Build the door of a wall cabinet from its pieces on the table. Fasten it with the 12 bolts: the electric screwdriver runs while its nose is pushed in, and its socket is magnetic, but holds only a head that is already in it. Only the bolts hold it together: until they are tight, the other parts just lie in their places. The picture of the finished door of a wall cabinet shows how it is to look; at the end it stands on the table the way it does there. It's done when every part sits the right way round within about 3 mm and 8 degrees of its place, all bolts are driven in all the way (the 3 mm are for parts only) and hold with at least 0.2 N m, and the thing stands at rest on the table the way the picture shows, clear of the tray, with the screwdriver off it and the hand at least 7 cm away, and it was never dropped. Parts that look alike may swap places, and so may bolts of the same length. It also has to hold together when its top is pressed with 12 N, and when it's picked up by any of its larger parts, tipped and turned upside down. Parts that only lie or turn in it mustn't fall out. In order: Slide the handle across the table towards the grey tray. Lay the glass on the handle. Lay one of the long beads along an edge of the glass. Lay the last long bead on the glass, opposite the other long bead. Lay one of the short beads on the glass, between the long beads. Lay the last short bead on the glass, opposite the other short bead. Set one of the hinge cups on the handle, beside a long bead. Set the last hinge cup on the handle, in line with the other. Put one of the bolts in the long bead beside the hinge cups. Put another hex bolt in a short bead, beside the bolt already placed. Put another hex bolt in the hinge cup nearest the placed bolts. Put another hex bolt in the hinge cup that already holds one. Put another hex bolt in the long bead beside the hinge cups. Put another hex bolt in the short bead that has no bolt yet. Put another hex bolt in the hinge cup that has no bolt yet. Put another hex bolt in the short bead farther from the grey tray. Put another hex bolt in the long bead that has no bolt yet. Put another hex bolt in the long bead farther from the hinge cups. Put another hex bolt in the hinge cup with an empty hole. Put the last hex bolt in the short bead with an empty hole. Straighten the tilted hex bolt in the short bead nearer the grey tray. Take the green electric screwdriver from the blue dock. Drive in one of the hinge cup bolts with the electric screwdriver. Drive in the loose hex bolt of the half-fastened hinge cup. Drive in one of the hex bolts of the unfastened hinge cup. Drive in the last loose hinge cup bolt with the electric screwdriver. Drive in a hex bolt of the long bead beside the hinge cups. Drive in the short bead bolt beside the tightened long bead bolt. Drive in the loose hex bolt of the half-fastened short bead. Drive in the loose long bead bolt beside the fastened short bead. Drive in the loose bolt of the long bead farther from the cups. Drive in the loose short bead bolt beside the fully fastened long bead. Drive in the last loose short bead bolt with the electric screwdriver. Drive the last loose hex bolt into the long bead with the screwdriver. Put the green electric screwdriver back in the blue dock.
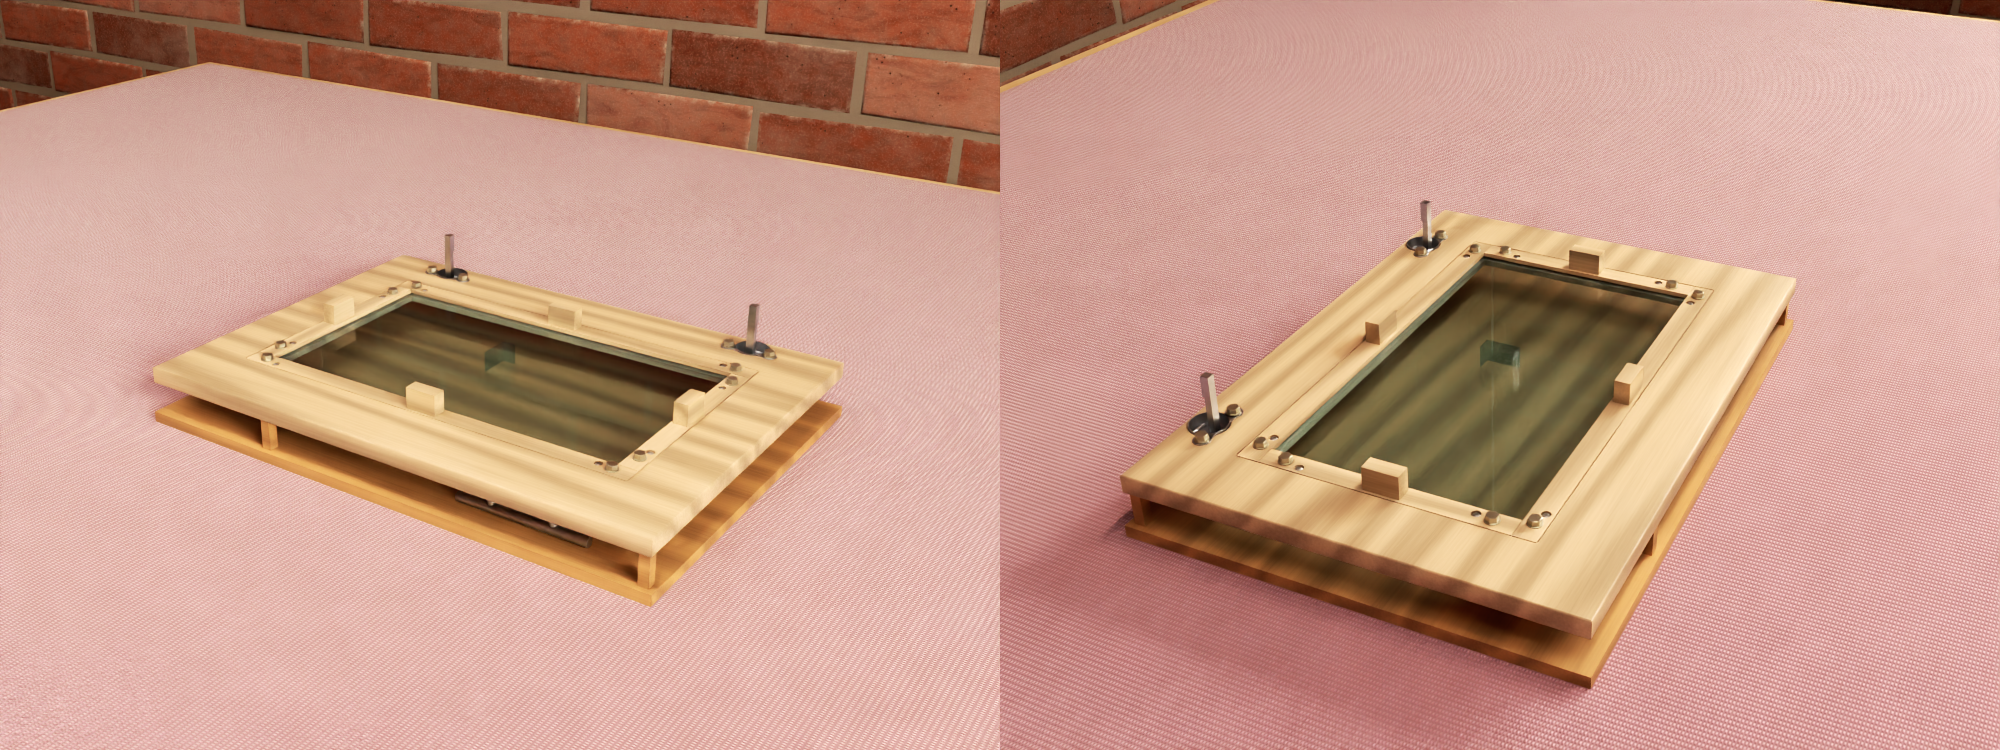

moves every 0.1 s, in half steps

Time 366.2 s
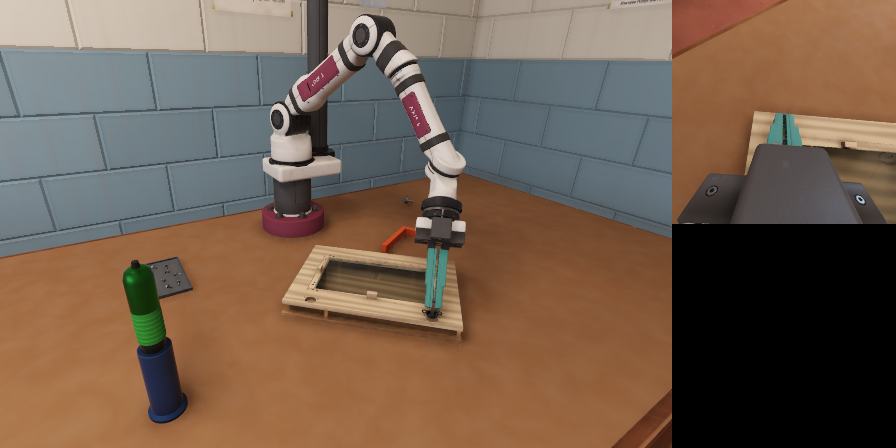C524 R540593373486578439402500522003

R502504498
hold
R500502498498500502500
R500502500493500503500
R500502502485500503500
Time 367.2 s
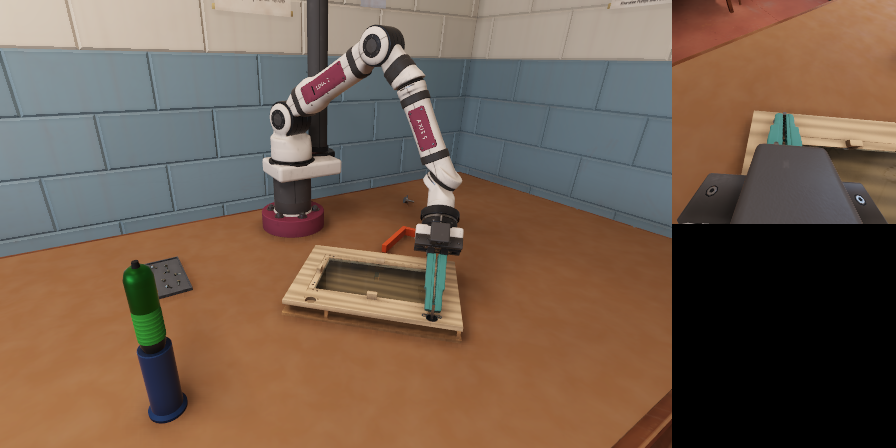C524 R540595374483567427402500522003

hold
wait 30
R500506500502500500514
R500504500502500500510
hold
R500500498
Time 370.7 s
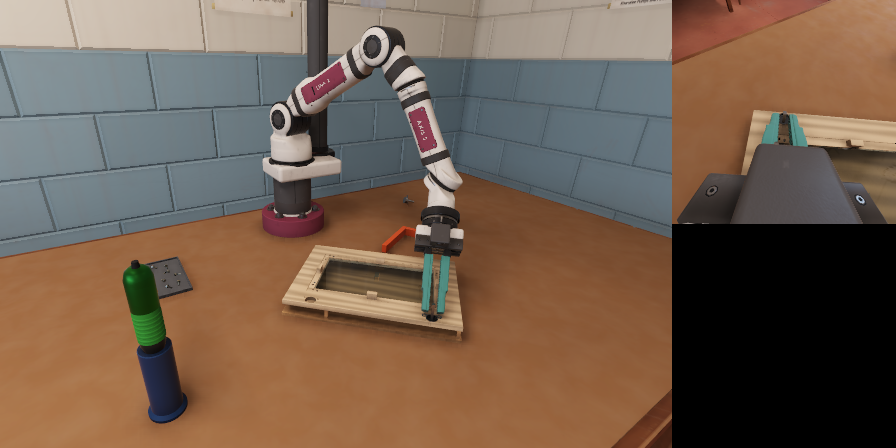C524 R540596374483567428402499522013

hold
hold
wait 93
R502488502
R503470505
R517462524499504496500
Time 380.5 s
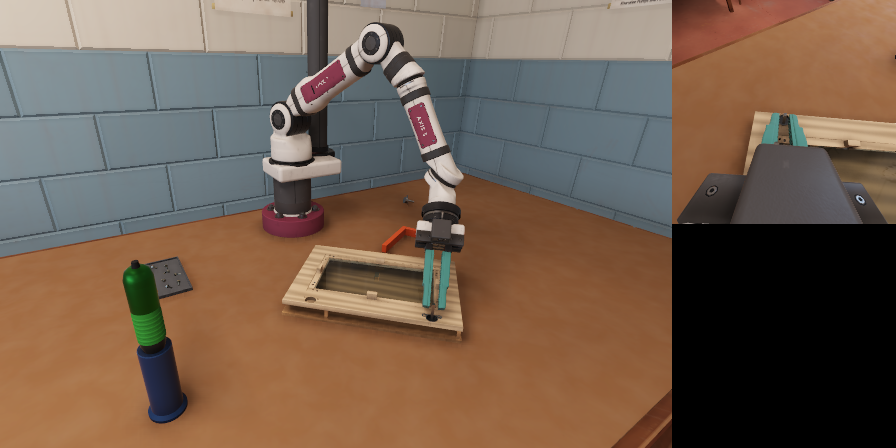C524 R540593374483567428402499522013

R534466548500508492536
R546474569501510488500
R550480581501512486500
R550486589501512486500
R549488593503514484500
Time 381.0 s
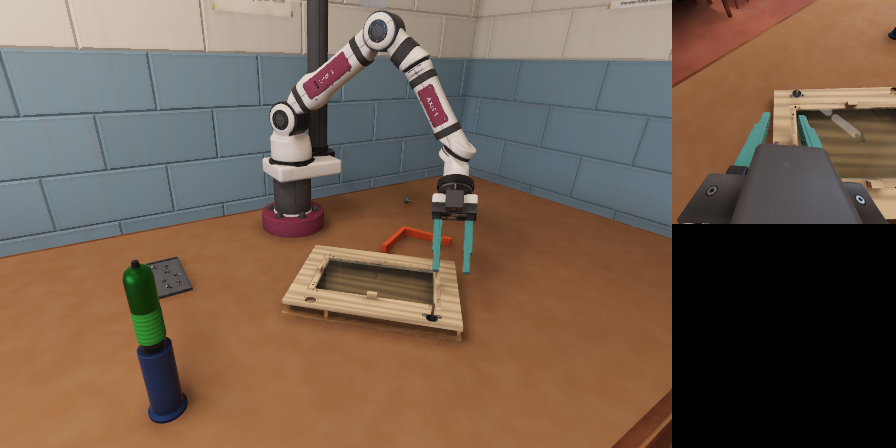C524 R552586392484569429405510530047

R546490596505514485500
R542490599505514485500
R539492601507516485500
R537494602509516486500
R533496601509516488500
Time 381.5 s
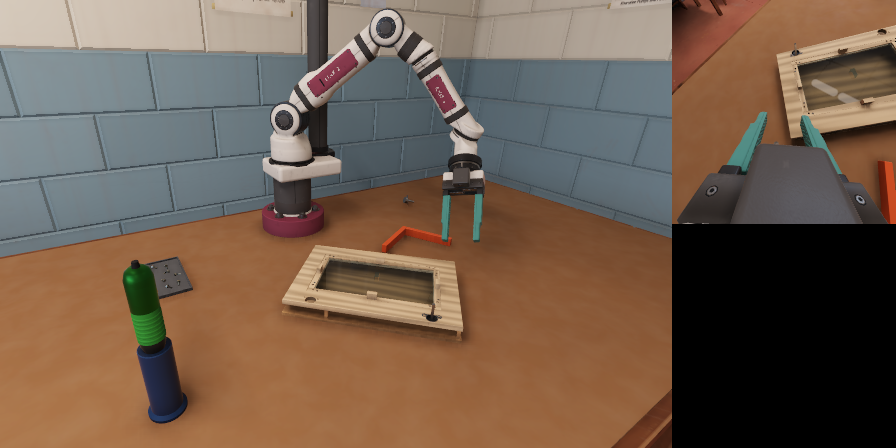C524 R562583415485573433412520542049

R529498601509518488500
R526500604511518486500
R522502607513518487500
R518502606515520489500
R511502607516522491500
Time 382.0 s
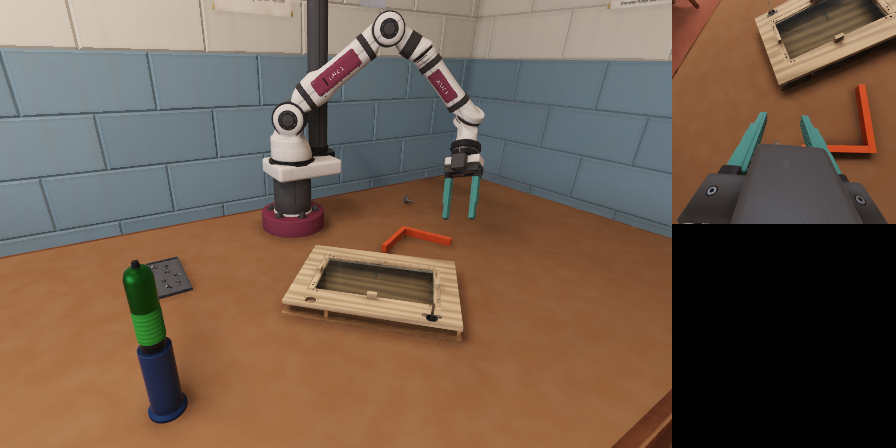C524 R570583443484580442422526557049

R507502606516522491500
R505502608518522492500
R501500607518524494500
R499500608519524496500
R495502607521526498500
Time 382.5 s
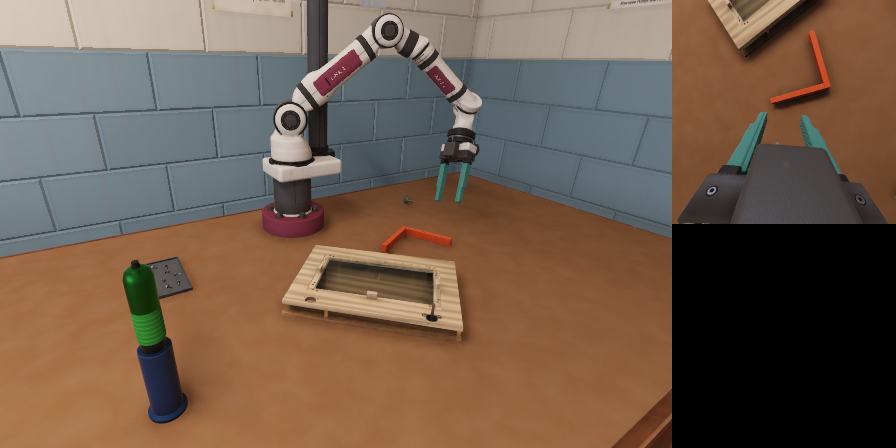C524 R571583474480589459439521576049

R493504607520526500500
R489506608521526505500
R483508607521528507500
R476508607523528509500
R473508607522528511500
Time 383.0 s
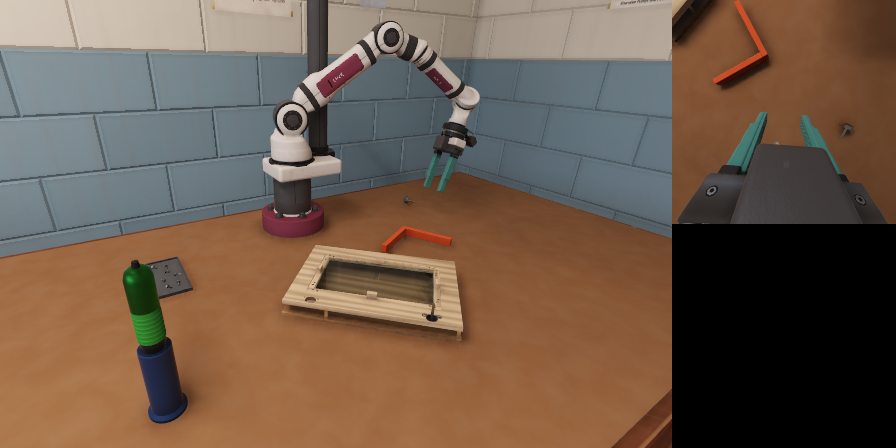C524 R568584502469593481459505591049

R469508604521530515500
R466512599520530519500
R468516591520528521500
R470520579516526520500
R477522556511518517500
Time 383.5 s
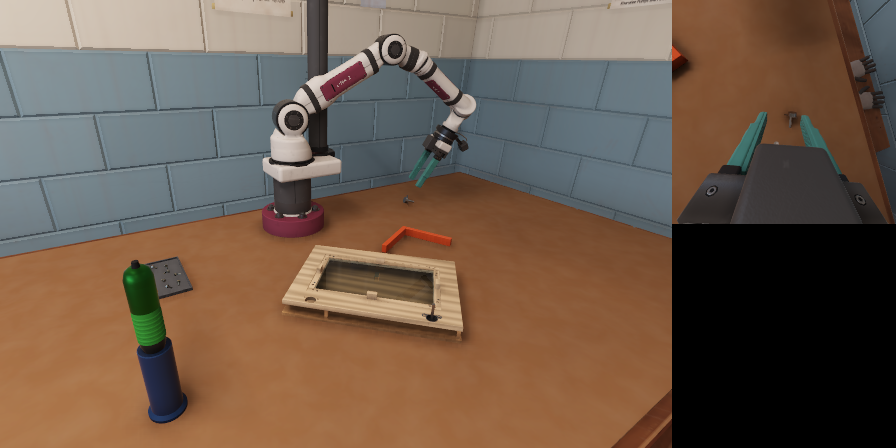C524 R560587527453588505484486598049

R485526530506510510500
R492520510
R495510503
hold
hold
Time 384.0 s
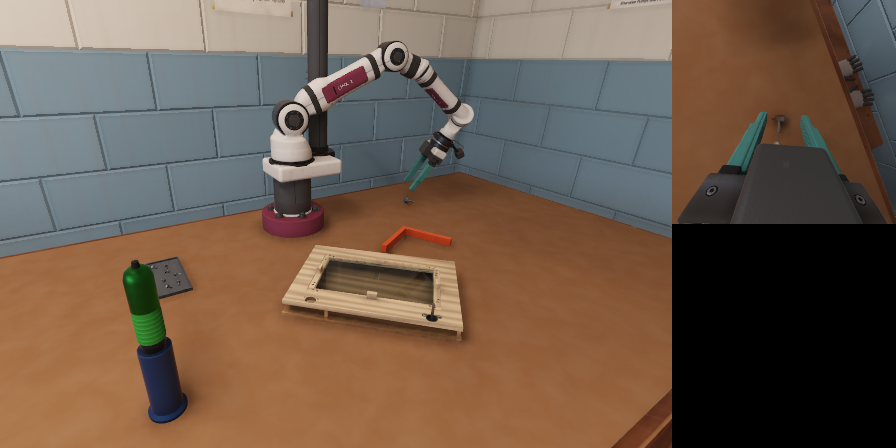C524 R558591531450586509489483598049

hold
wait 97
R500500500502500500467
R502494500500498502500
R504486501499494506500
R510496502495488511500
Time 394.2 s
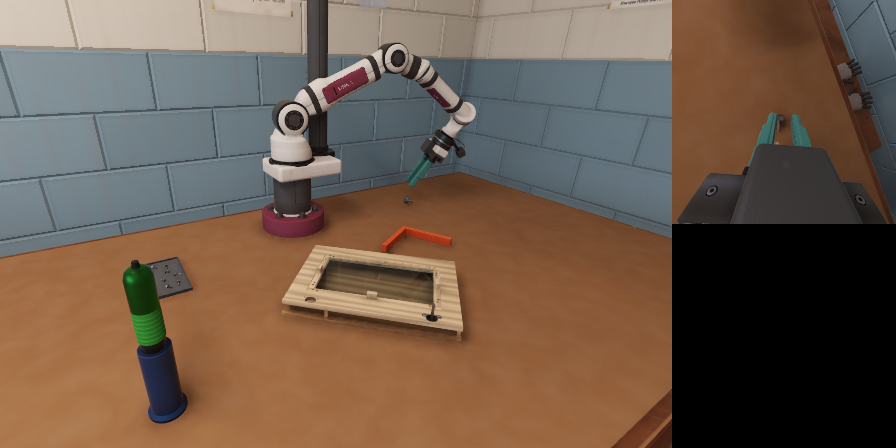C524 R558590531448585508487482598021

R514518503494480519500
R514540503491480523500
R512550503492488519500
R506550501495494511500
R498544500499498506500
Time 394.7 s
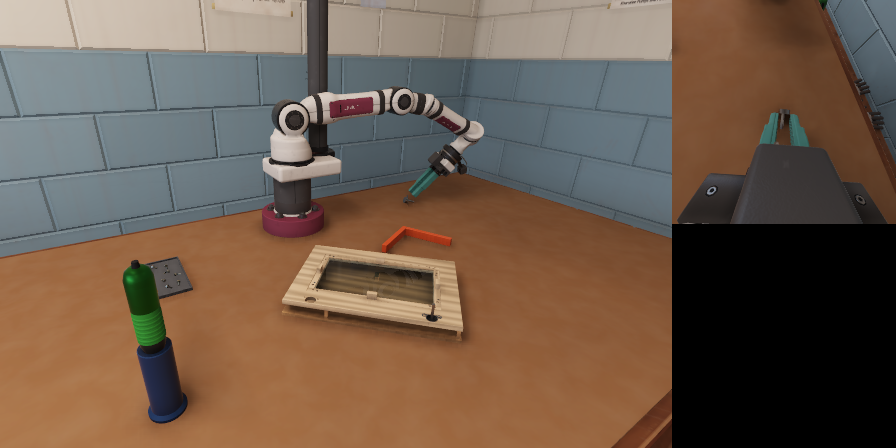C524 R561600532435576496477486596016

R494534499
R496522499
R498514500
hold
hold
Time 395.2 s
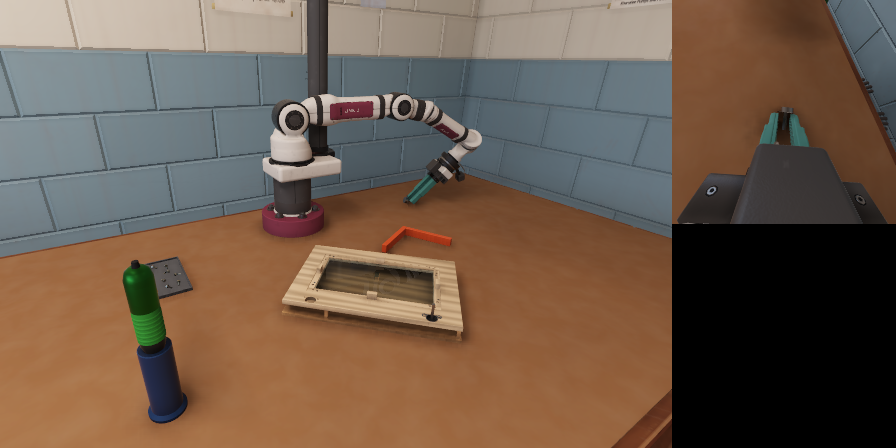C524 R560604531434575496477485596016

hold
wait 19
R500500500500500500497
R500500500500500500508
hold
R500500500500500500497
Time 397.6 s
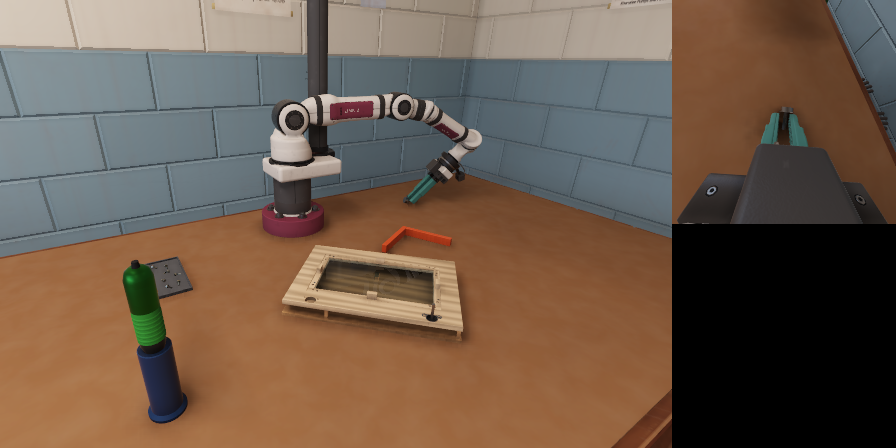C524 R560604531434575496477485596014

hold
hold
R500500500500500500497
hold
R500500500500500500497
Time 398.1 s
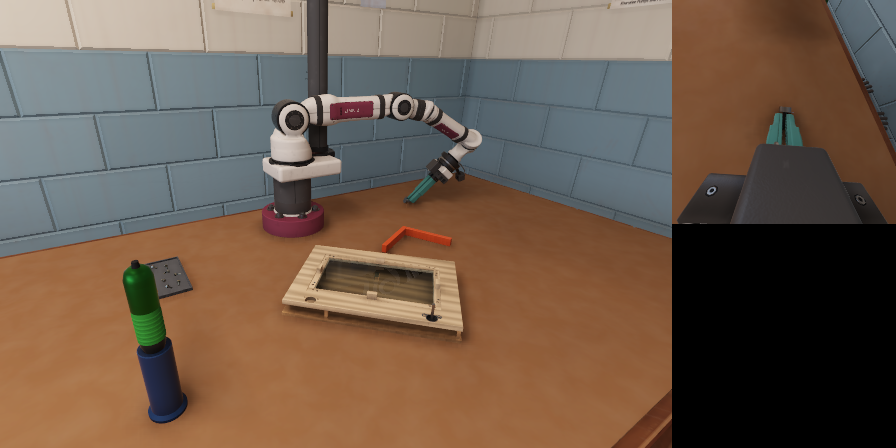C524 R560604531434575496477485596004

hold
hold
R500500500500500500508
hold
hold
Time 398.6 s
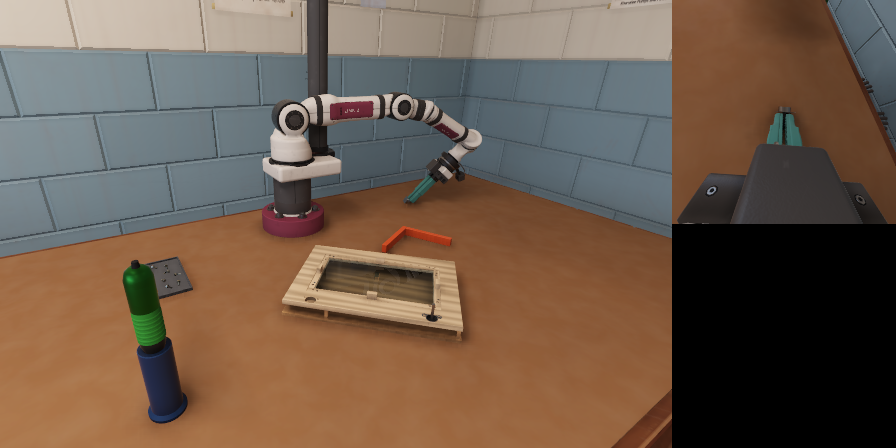C524 R560604531434575496477485596004

hold
R500500500500500500508
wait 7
R500498500
R502486502
R502468500
R507458479499492496500
R516454446498482491500
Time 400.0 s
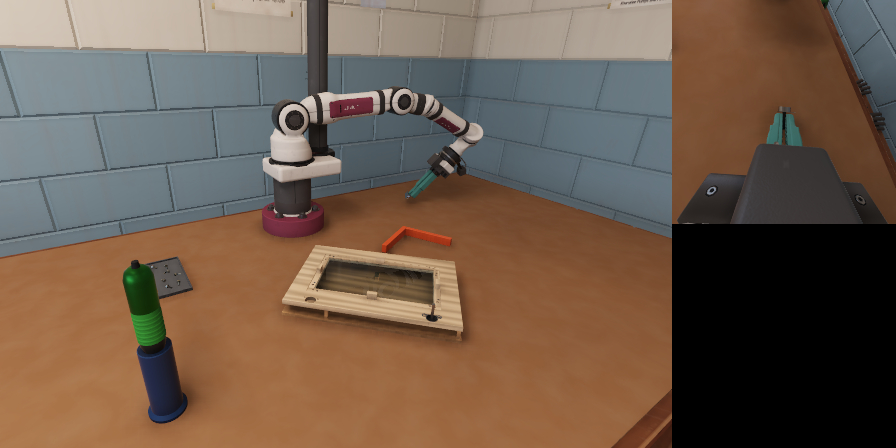C524 R561599530436576495475486596004

R522464417496472489500
R527478397496466489500
R527488387496462491500
R527492387494460490500
R524494389493460492500
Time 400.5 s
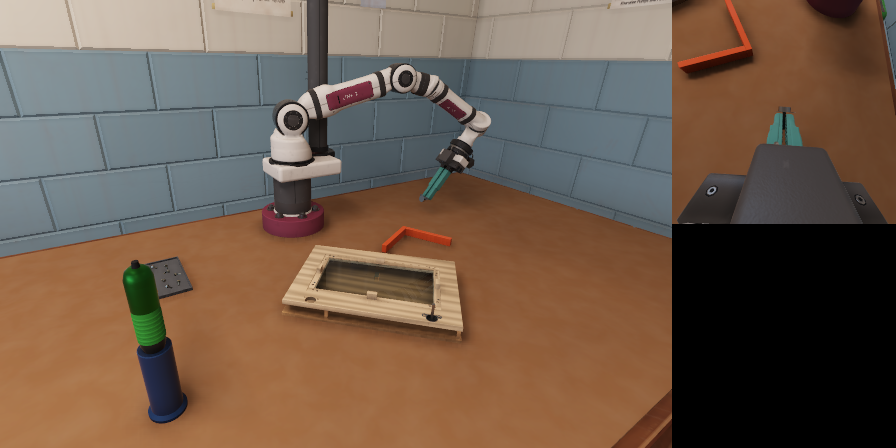C524 R567593504448582476447491585004

R522494390493460496500
R518496391494460501500
R515500393493460503500
R513504394493462505500
R513506392495462505500
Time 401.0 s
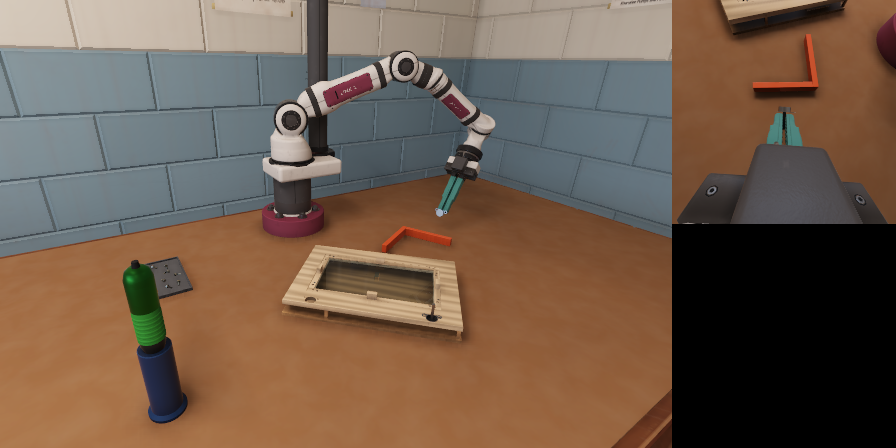C524 R571592478458581458424494564004

R509506392496462507500
R507506391496462509500
R505512393496464509500
R502520398498468510500
R500528426498476508500
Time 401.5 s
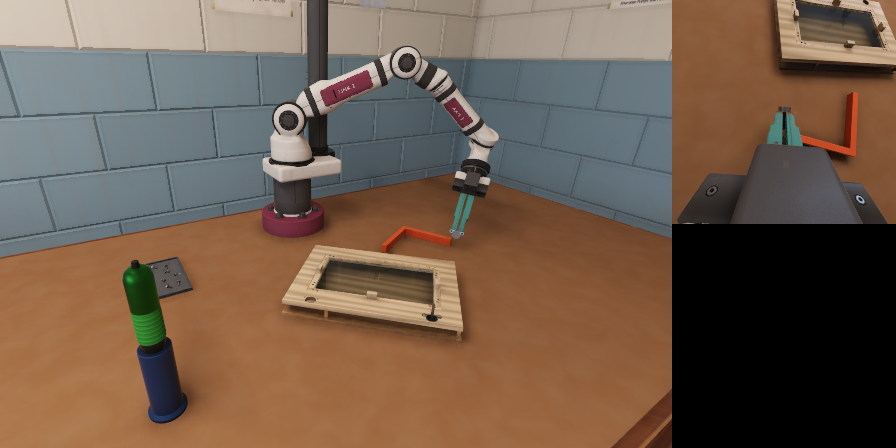C524 R573595448469576444407487534004

R500534461499486506500
R501530486
R499522494
R500512498
R500506500
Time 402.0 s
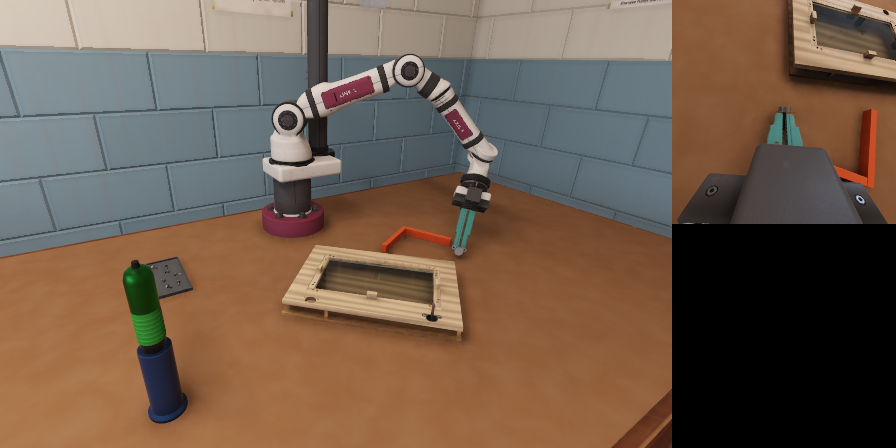C524 R573602442470575441405485529004

hold
hold
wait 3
R500502500
R500504500
R500506500
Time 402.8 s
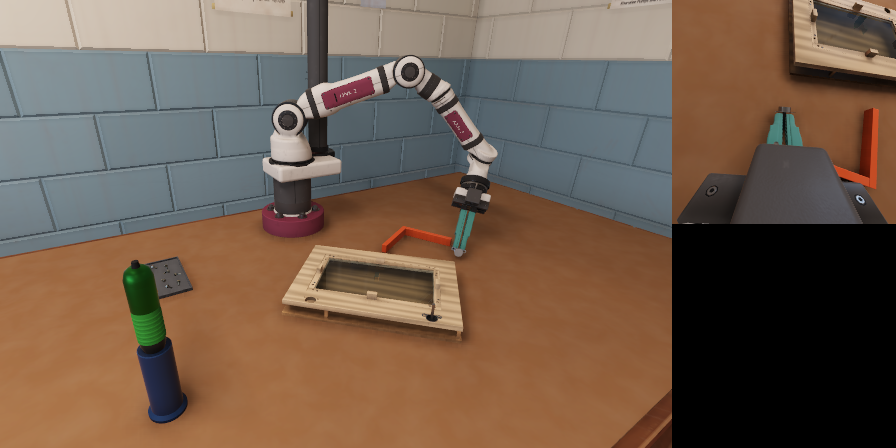C524 R573603442470575442405485529004

hold
R500504500
R498504500
R498504500
R500504500
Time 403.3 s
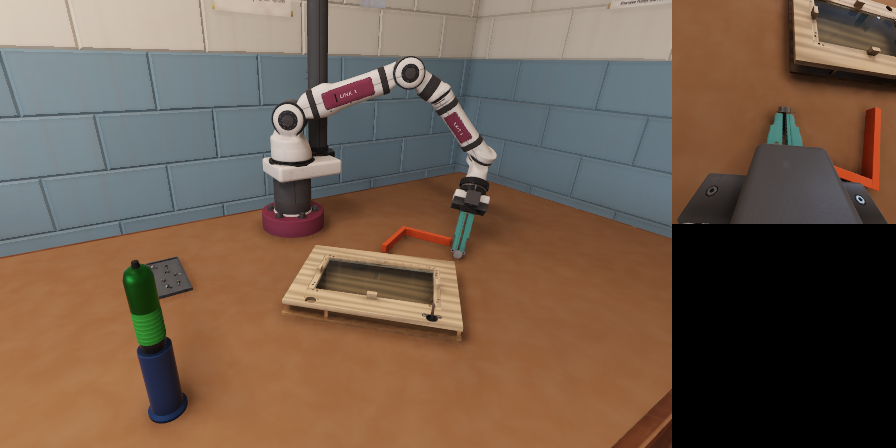C524 R572604442470575441405485529004

R502504500
R500504500
hold
hold
R500500500
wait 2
R500500500500500500514
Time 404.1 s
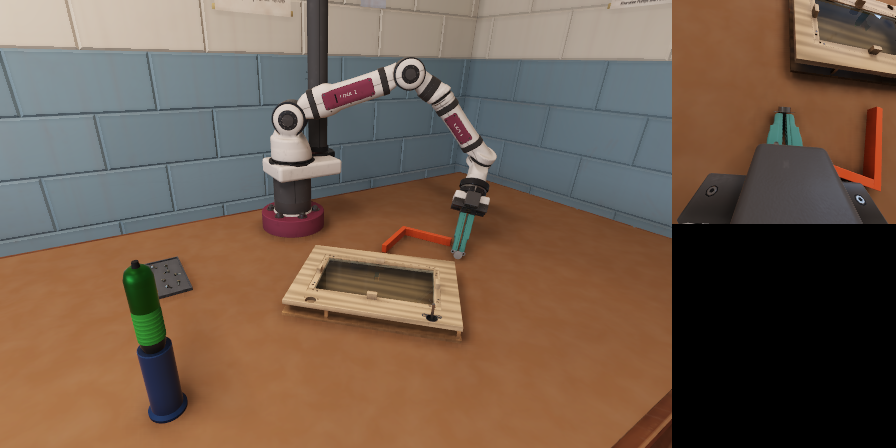C524 R572604442470575442405485529004

R500500500500500500512
hold
hold
hold
hold
